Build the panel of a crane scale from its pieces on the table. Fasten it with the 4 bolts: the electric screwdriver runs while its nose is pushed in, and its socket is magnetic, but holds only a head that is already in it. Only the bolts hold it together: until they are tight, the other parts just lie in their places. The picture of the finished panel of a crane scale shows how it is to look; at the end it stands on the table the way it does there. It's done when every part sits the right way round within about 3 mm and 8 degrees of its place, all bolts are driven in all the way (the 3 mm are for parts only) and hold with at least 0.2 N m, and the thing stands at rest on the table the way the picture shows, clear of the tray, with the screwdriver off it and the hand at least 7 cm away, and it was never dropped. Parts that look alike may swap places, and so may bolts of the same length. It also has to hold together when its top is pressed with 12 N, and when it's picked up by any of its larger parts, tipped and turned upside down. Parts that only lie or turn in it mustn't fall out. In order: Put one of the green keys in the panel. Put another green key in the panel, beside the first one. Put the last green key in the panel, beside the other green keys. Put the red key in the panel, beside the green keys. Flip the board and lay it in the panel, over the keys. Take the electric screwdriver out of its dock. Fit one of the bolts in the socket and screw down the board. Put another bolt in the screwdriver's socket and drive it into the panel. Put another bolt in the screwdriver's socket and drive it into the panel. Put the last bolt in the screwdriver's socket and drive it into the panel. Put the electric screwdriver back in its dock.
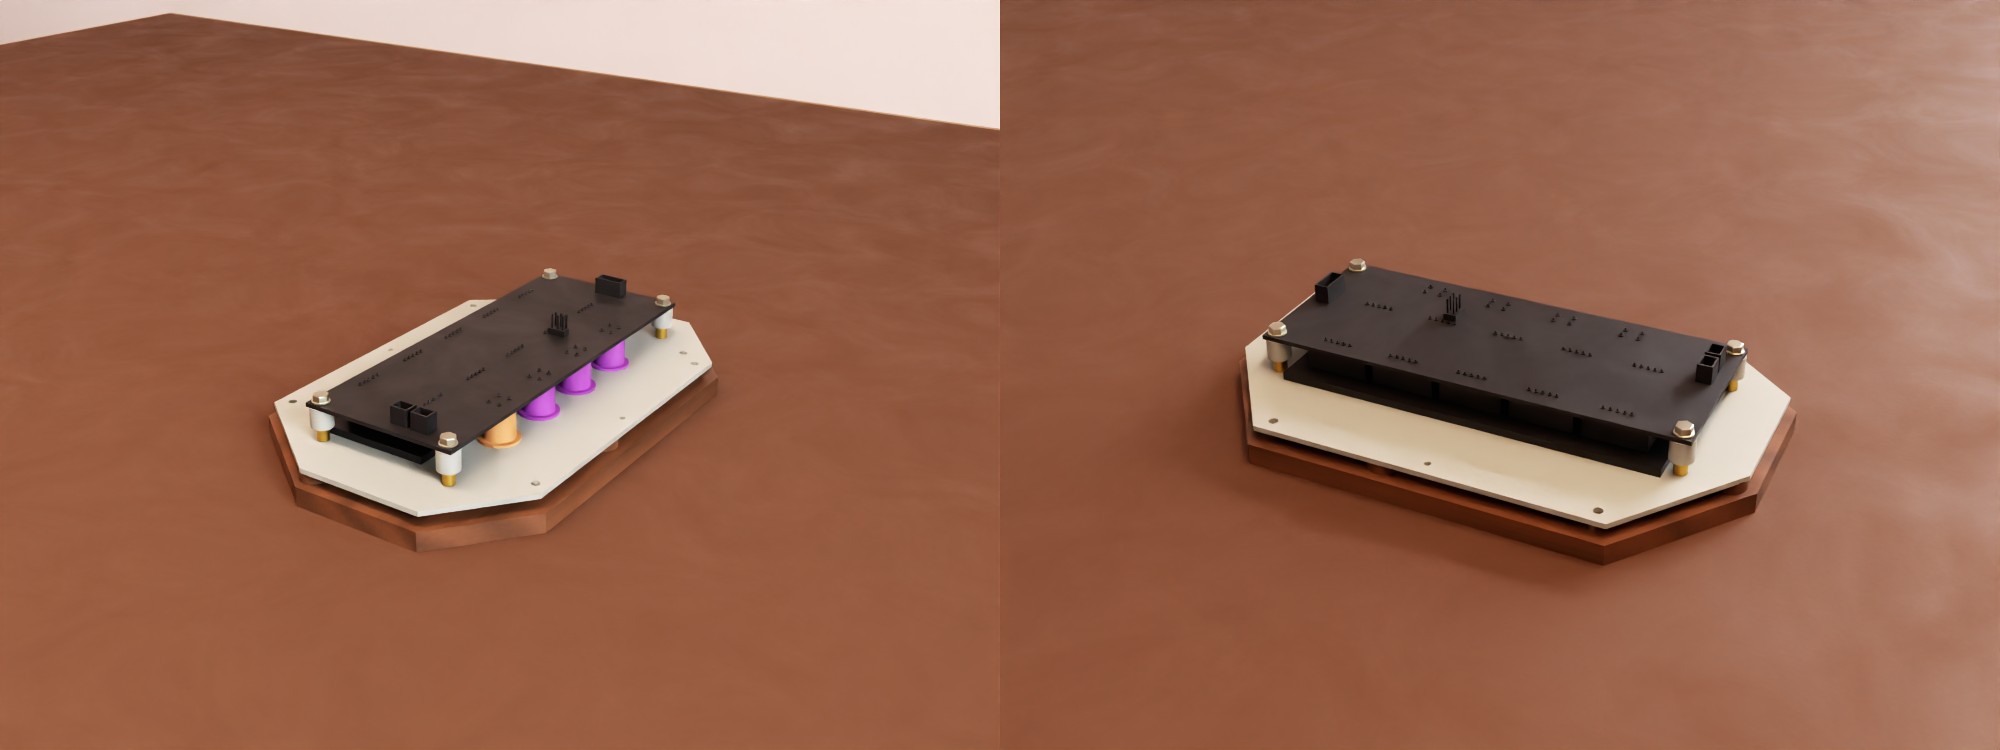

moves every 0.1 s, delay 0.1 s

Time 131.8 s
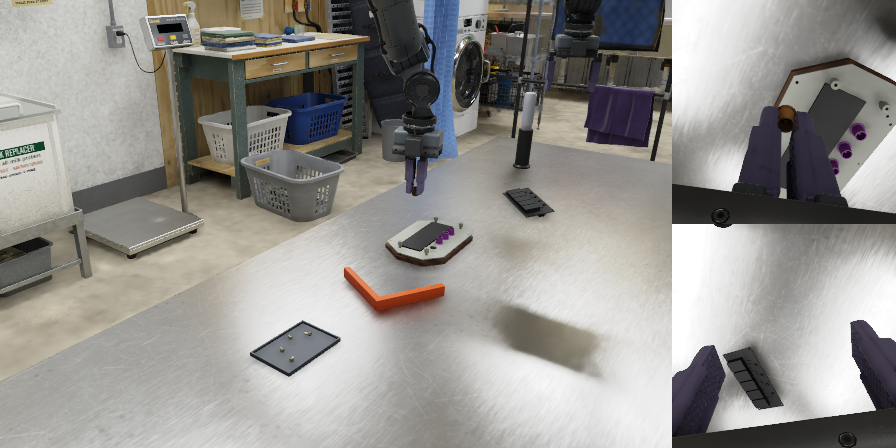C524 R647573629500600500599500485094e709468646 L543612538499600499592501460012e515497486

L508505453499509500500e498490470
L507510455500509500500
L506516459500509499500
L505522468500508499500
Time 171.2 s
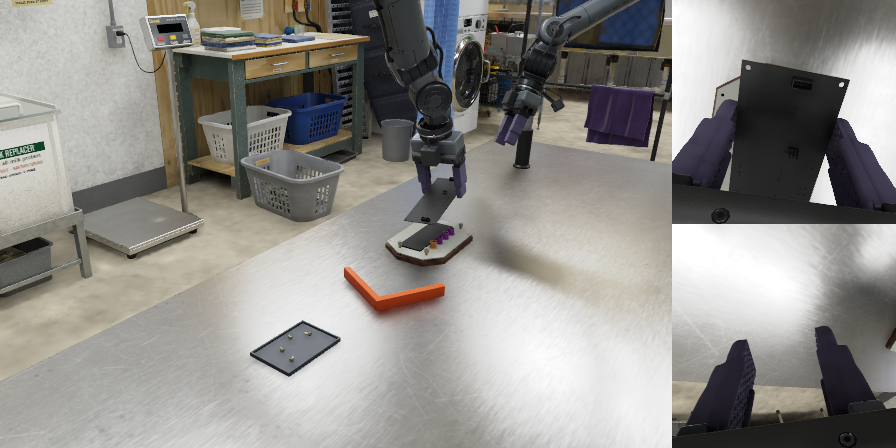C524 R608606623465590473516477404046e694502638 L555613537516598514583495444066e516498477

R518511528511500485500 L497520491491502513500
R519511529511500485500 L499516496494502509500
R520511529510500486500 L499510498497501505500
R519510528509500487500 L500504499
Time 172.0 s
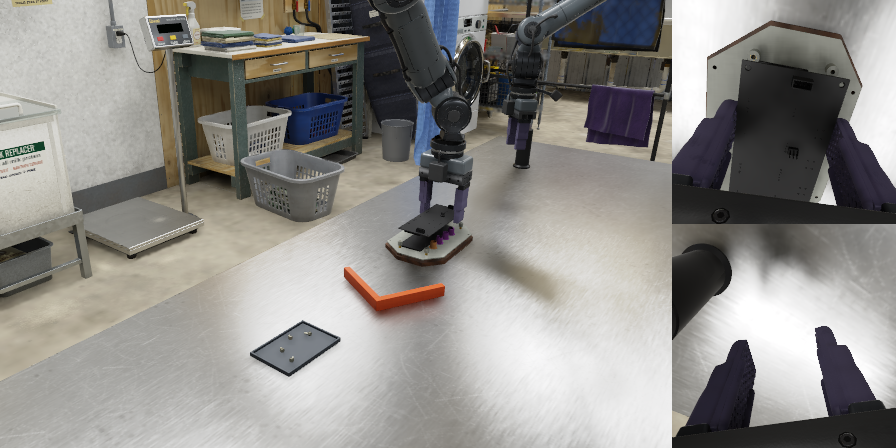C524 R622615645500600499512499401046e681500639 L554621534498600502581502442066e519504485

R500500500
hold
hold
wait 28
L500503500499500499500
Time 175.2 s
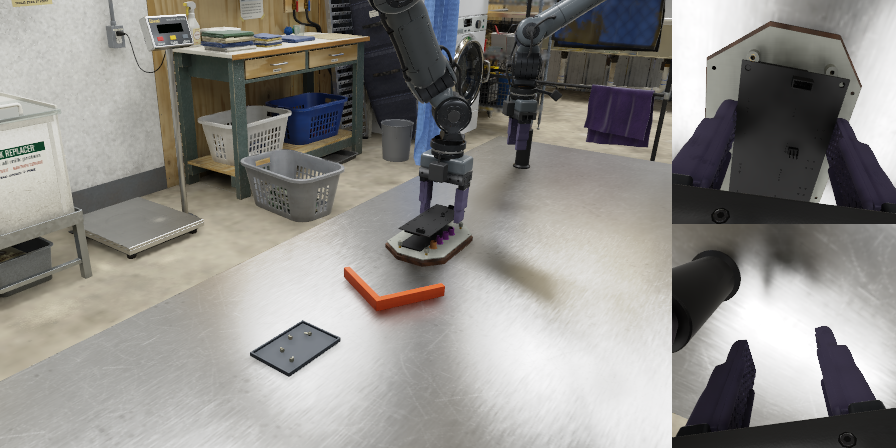C524 R623615646500600500512500401046e681500639 L554621534499600502581502442066e519504485

L500508500
L500510501
L500510500
L499507500
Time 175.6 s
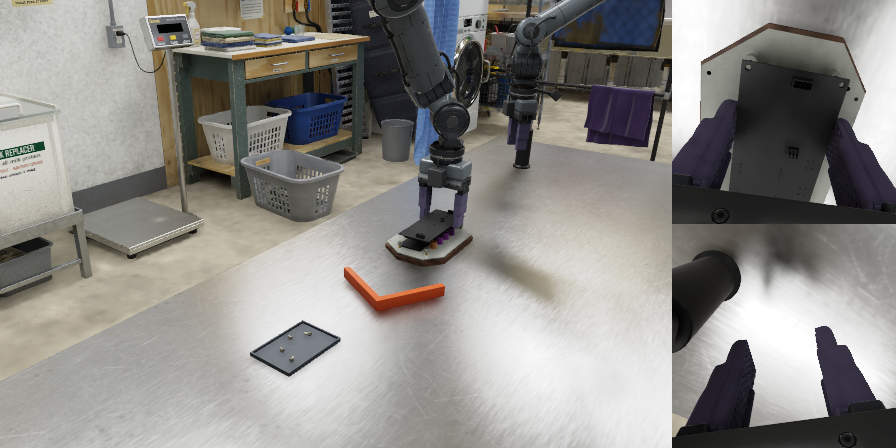C524 R623615646500600500512500401046e681500639 L554626534500600501581501442066e520506487

L499503500
L500501500
hold
L500500500
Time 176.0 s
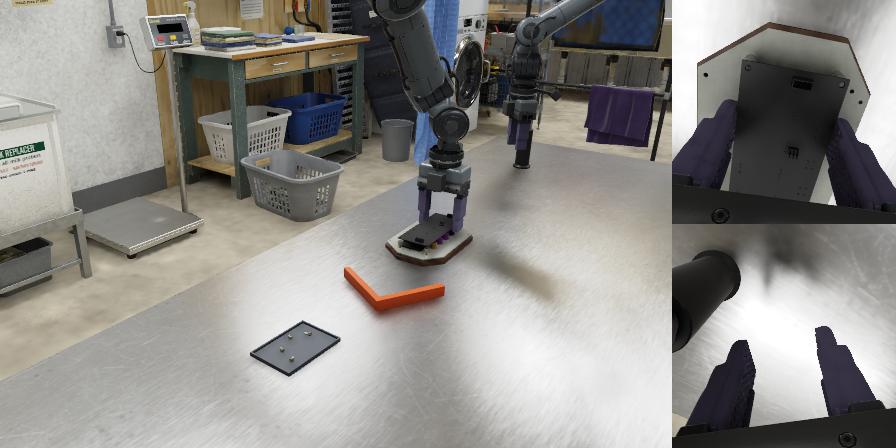C524 R623615646500600500512500401046e681500639 L554626534500600501581501442066e520507487

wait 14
L500501500
L500502500500499500500
L501502499
hold
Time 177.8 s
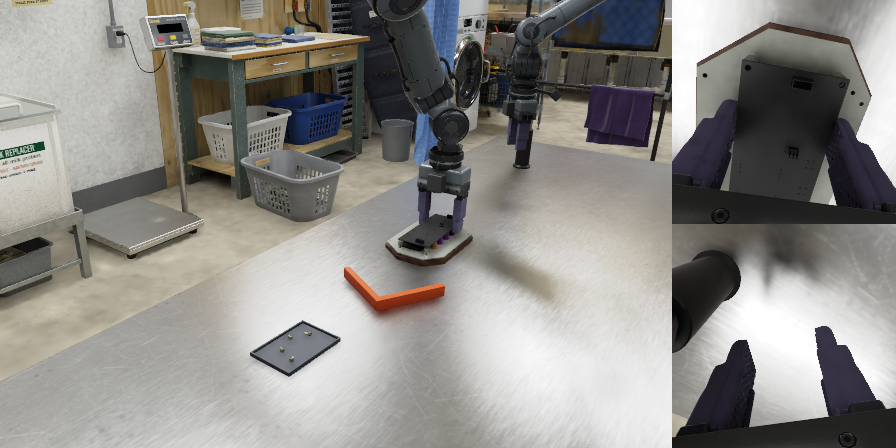C524 R623615646500600500512500401046e681500639 L554627534499600501582501443066e520507487

L500501501
L499501502
hold
L499501499
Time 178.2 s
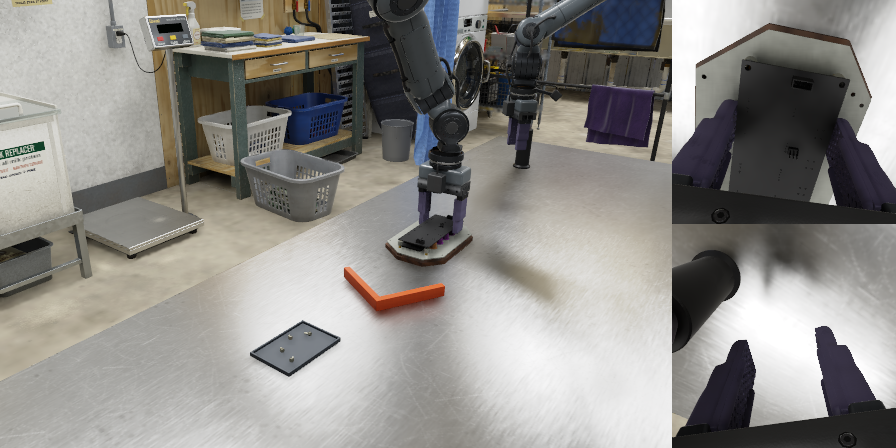C524 R623615646500600500512500401046e681500639 L554627535500600501582501443066e520507487

L500501497
L501500498
L501500500
L500501501
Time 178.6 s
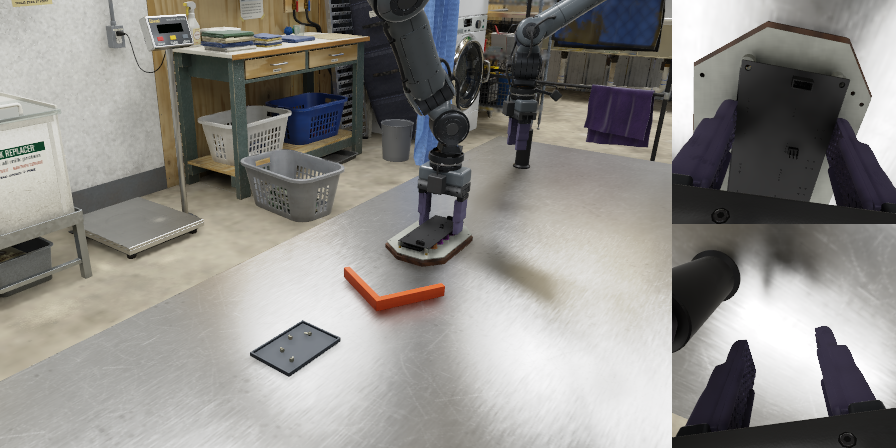C524 R623615646500600500512500401046e681500639 L554628534500600501582501443066e520507487

L499501501
L499501501
hold
hold
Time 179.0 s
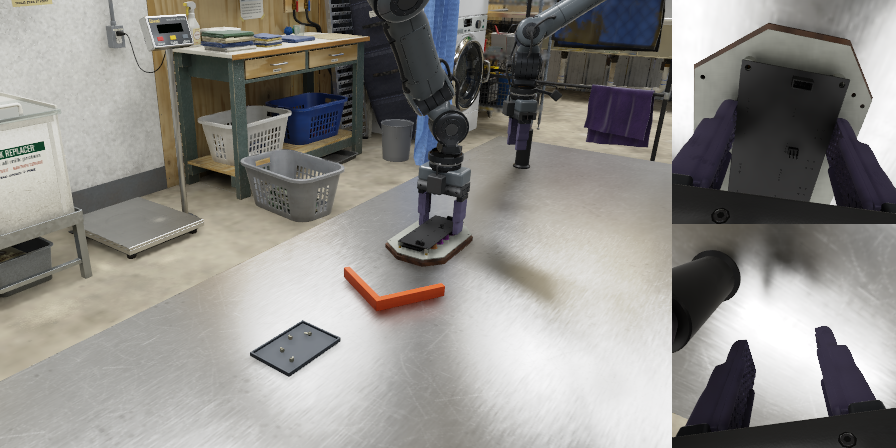C524 R623615646500600500512500401046e681500639 L554628534500600501582501443066e520507487

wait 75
L500501500500500500514
L500501500500500500509
hold
hold
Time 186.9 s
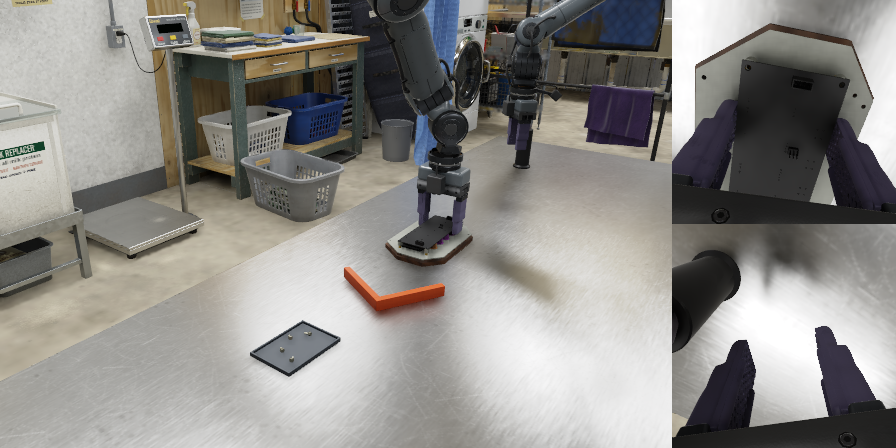C524 R623615646500600500512500401046e681500639 L554628534500600501582501443077e520507487

R500500500500500500510
R501491502500496500500 L500492500
R503478504500490500500 L499481499
R503466507500483500500e508475511 L493475493
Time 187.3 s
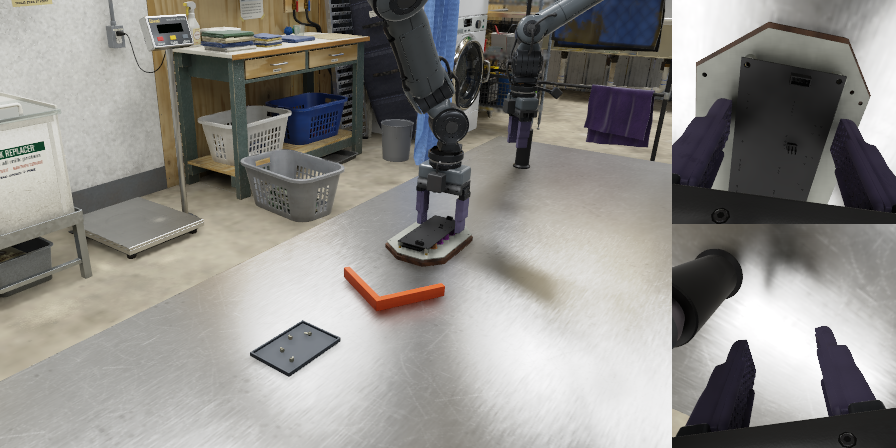C524 R624608647500600500522500403048e683497640 L553623534500600501582501443075e519505486

R503459508500476500500 L486475483
R502456507500471500500 L479481472499500500500
R504458506500468499500 L474490465
R505460506500466499500 L473496466
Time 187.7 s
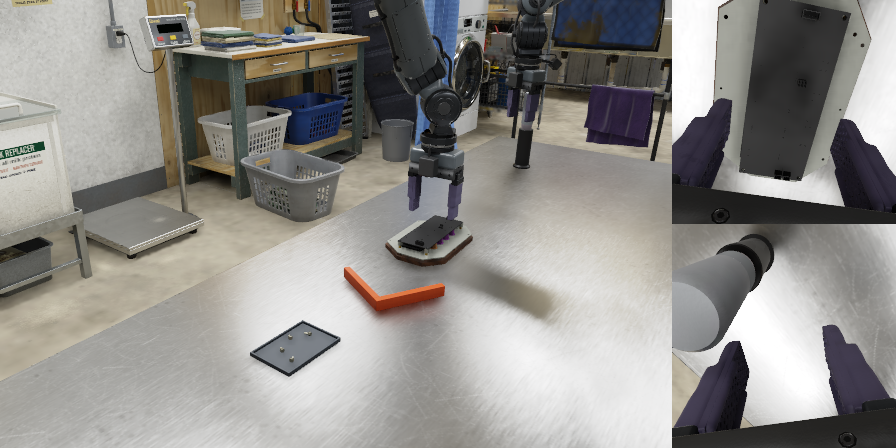C524 R625589650500600500563500422056e688484645 L544616521500600500582500443075e516496474

R505463506499466500500 L475497468
R505467507500466500500 L481498475499500500500
R504470507500466500500e505475504 L487498482
R504473507500467499500 L493498491
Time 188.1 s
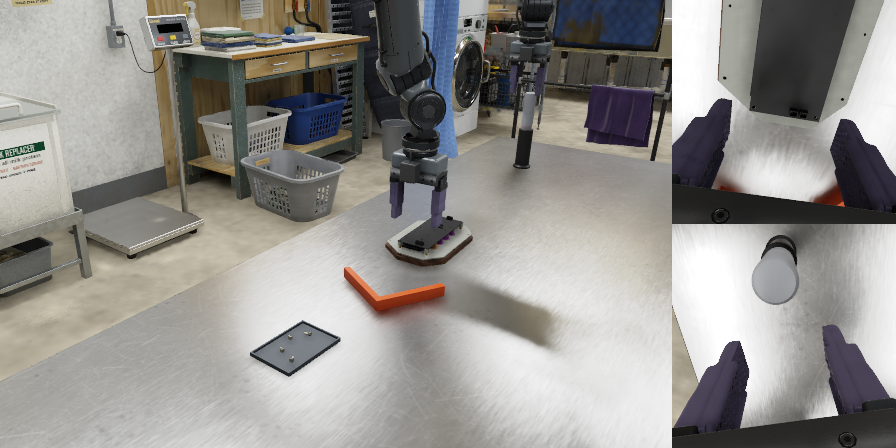C524 R627576652500600500591500459056e692473647 L537615511500600499582500443075e516490464

R504475506500467499500 L497499497
R504478505500466500500
R504481506500466500500
R503483505500466500500
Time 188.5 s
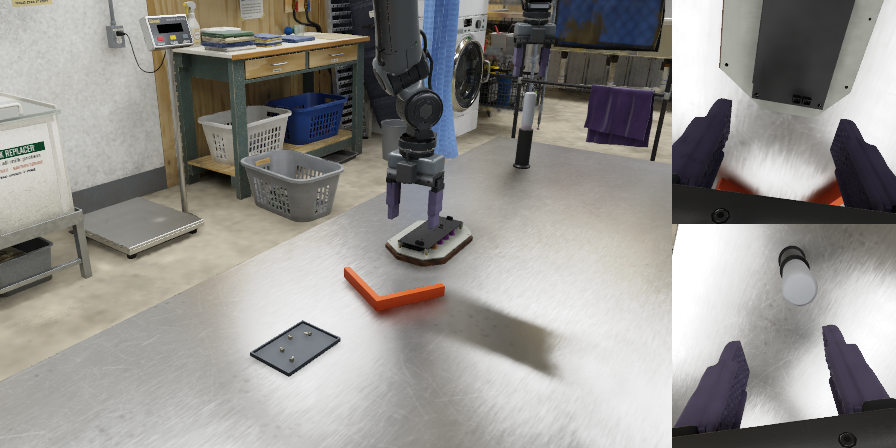C524 R629566655500600501600500509056e694465648 L536614511500600499582500443075e516489463

R502485505500466500500
R504488505500466500500e502486500
R505490506500466500500 Le499499501
R504492506500466500500e502490499
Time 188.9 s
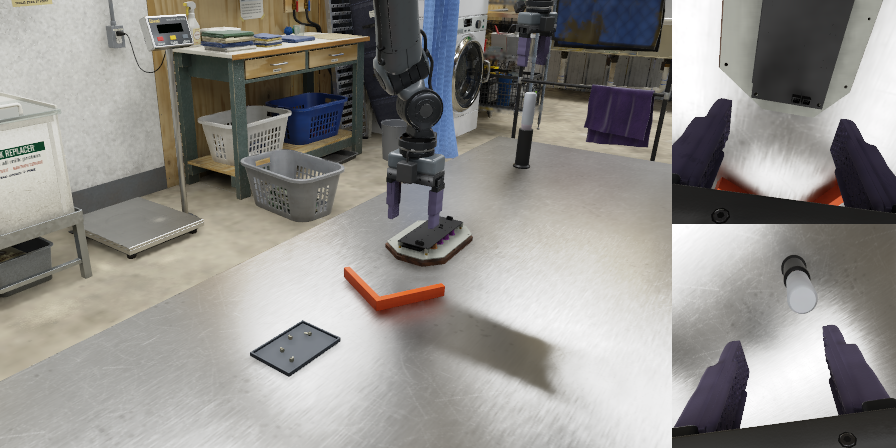C524 R630560658500600501582500558056e696460648 L536614511500600500582500443075e516489464

R504496504500466499500
R502497505500466500500
R502502505500467500500 L499500500
R503508505500467500500
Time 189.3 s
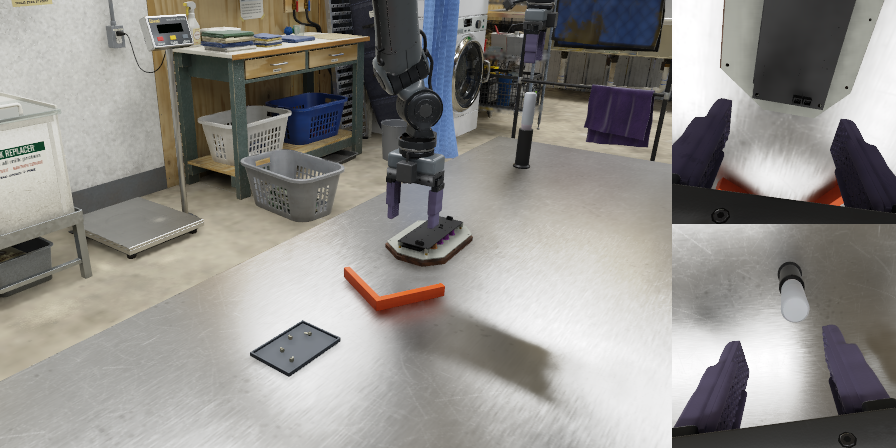C524 R632560660500600501542499591056e696457648 L536614511500600499582500443075e516489463

R503514504500466500500e495499501
R502521503500467500500
R501528503500469500500
R502531501500476500500
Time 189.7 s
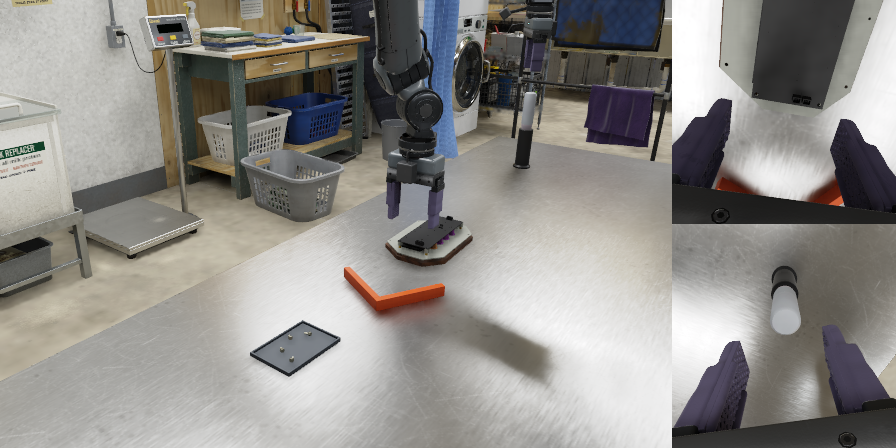C524 R633569661500600500493500600056e693459648 L536615511500600499582500443075e516489464

R501525500500484500500
R500516501500491500500
R500507501
hold
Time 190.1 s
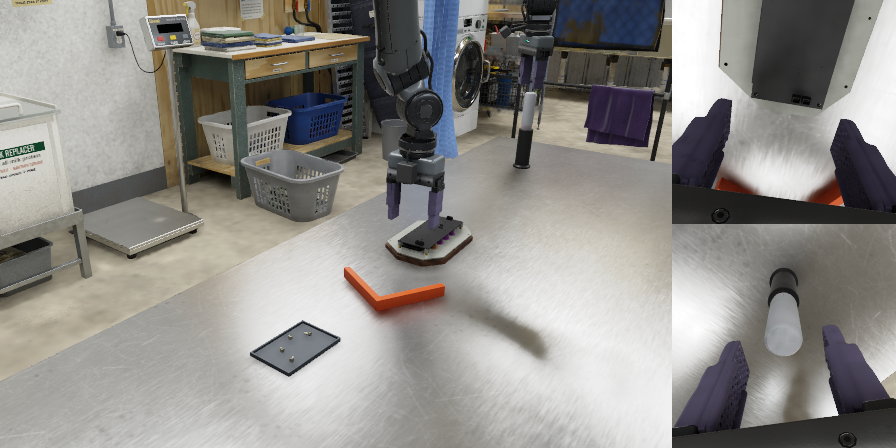C524 R633576662500600500477500597056e690462648 L536614511500600499582500443075e516488464

hold
R500500499
hold
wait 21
R499505500
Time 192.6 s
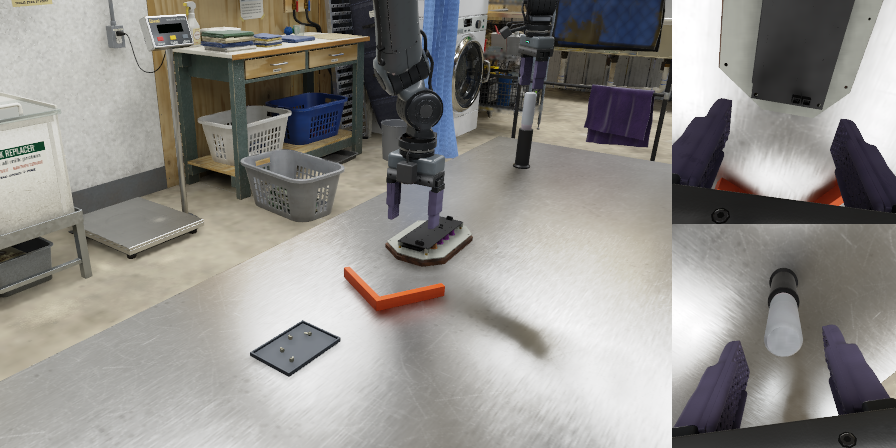C524 R633576662500600500478500597056e691463648 L536614511500600499582500443075e516488464

R498517499
R498529498500500501500
R500535498e496527498
R502535499
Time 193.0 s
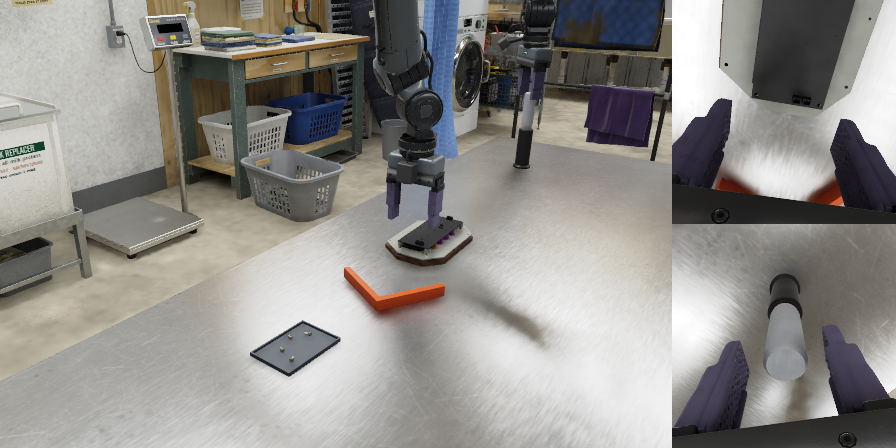C524 R633590661500600500478500598056e688470648 L536615511500600499582500443075e516489464

R501529500
R499520501
hold
R501502500
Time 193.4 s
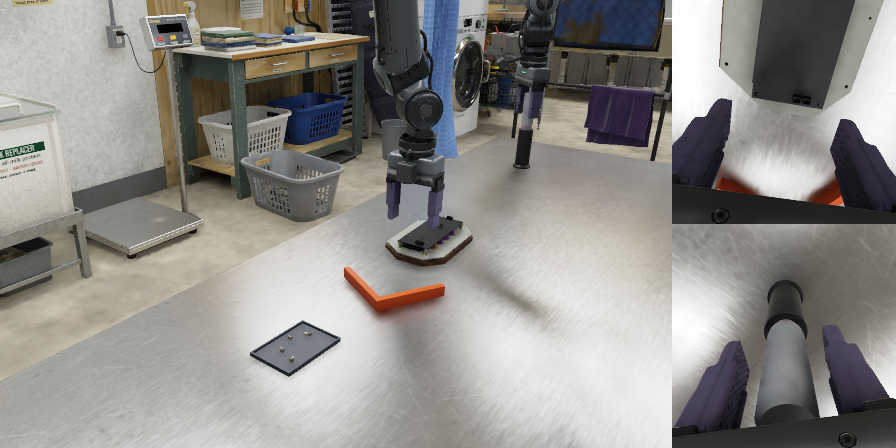C524 R633597661499600500478500597056e685476647 L536614511500600499582500443075e516489464

hold
R500500500500500500460
R500500500500500500460
R500500500500500500460
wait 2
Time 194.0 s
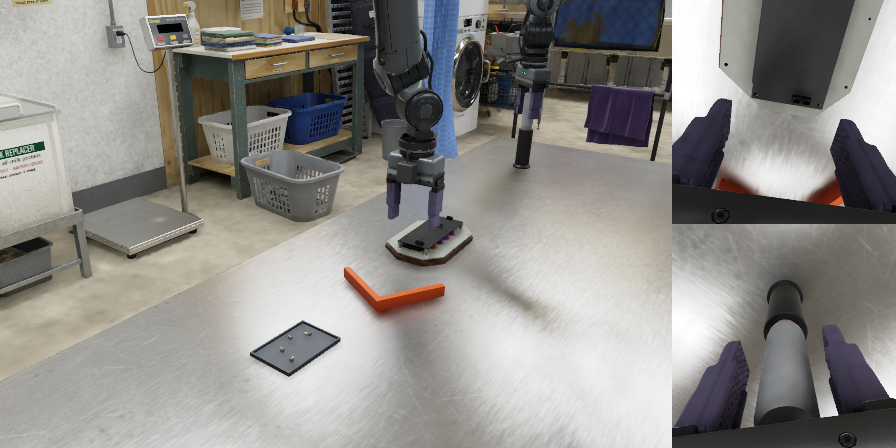C524 R633597661499600500478500597054e686476647 L536614511500600499582500443075e516489464

R500500500500500500460
R500500500500500500467
hold
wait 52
R500498499 L498499498500499500500
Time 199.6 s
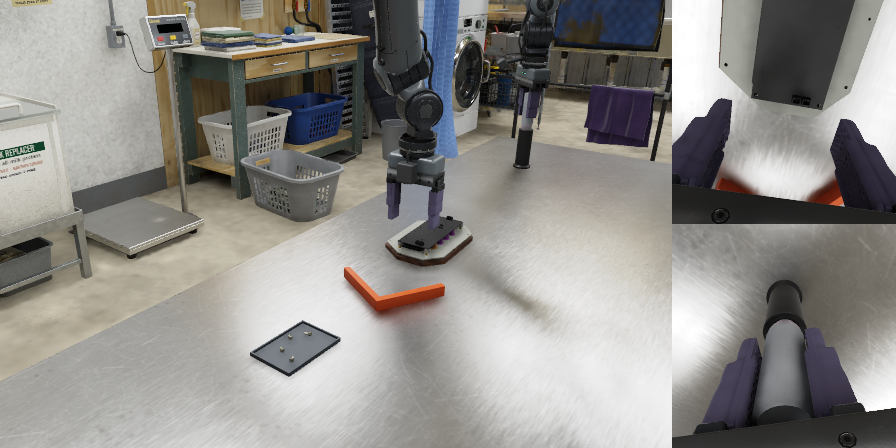C524 R633597661499600500478499597032e686476647 L536614511500600499582500443075e516489464

R500490500 L491496489500494500500
R500480500 L485493479500489500500
R499473501 L481491474500484500500
R500471501 L480490474500481500500
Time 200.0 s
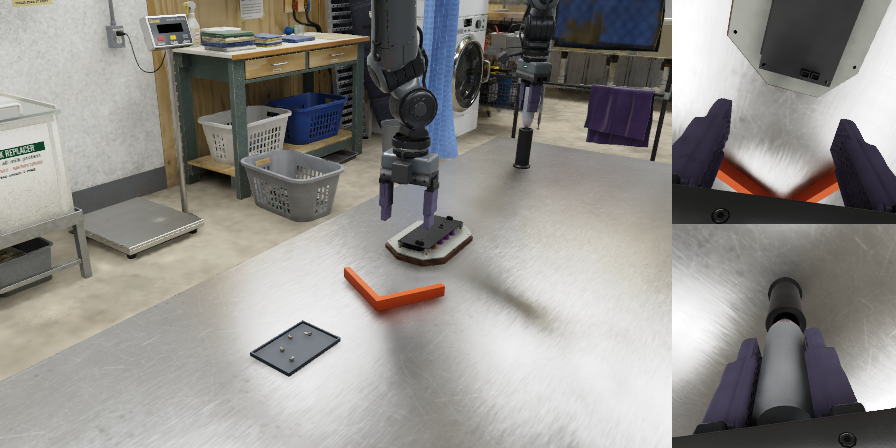C524 R633588661499600500478499597032e688472647 L529611501500600499592500460075e517484457

R500471501 L481491476500480500500
R501472500 L483492478500480500500
R500472500 L484492480500479500500
R500471500 L484492480500479500500
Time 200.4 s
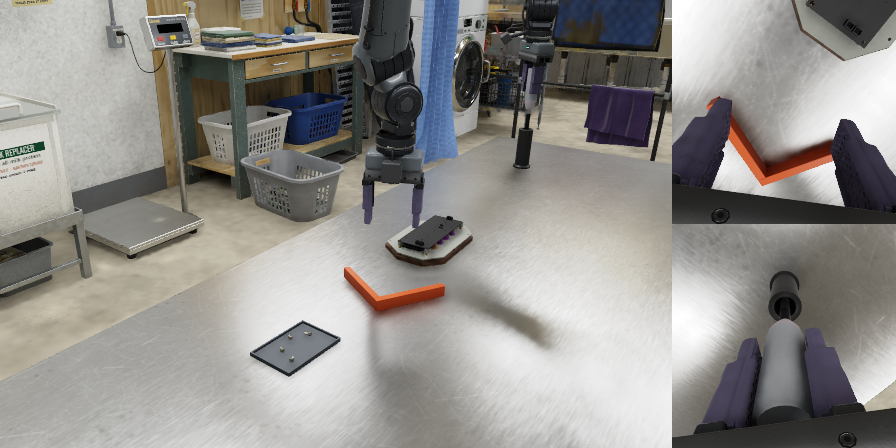C524 R633577661499600500478499597032e693465648 L523608493500600499599500487075e519477449

R499470499 L484493480500480500500
R497471496 L484493481500480500500
R489476486500500499500 L485493481500480501500
R480480476 L485493481500479501500
